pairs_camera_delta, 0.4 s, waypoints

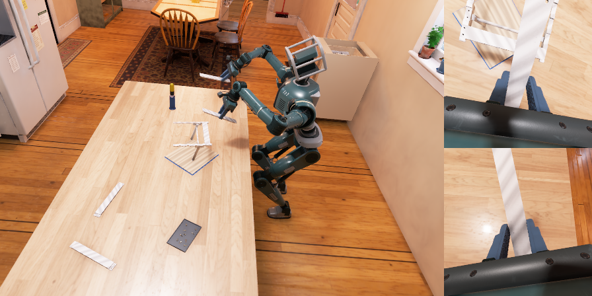R 4 -489 2057, -72 51 46, -17 -78 60, 30. L -7 -189 1688, -49 65 58, -14 -71 69, 30. Base. Camera 1180, 9 -76 -64

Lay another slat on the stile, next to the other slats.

R: position x=+0 y=+0 z=+0 grip=-10 | L: position x=+0 y=+0 z=+0 grip=-10 | base forward=+0 left=+7 turn_left=+0.1
